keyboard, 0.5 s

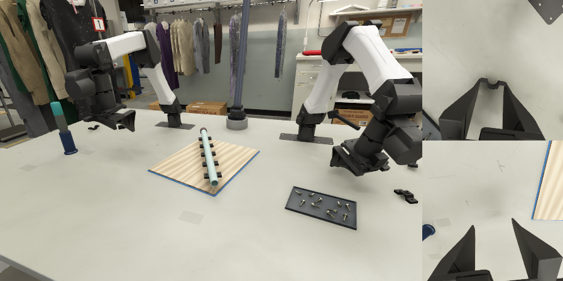R -316 267 739, 3 100 6, 94 0 -35, 75. L 372 349 595, -6 94 34, 98 -1 22, 49. Camera 381, -2 41 91, 100 4 0

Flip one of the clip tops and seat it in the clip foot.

L> a1 r7 w3 k24 e3 l8 x3
